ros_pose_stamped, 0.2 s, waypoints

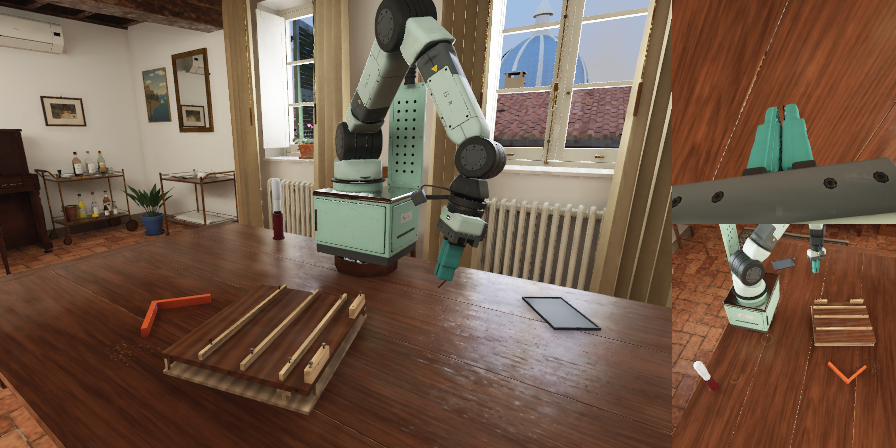R 266 330 141, 10 -20 -98, -81 -59 3, 6. Camera 928 534 406, -80 -55 -24, -57 82 -1
pose: {position: {x: 0.2660, y: 0.3296, z: 0.1406}, orientation: {x: 0.886, y: -0.451, z: 0.090, w: 0.065}}
gripper: {position: 0.0065}

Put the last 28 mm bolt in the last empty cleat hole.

pose: {position: {x: 0.2976, y: 0.2919, z: 0.1429}, orientation: {x: 0.862, y: -0.506, z: 0.007, w: 0.018}}
gripper: {position: 0.0072}
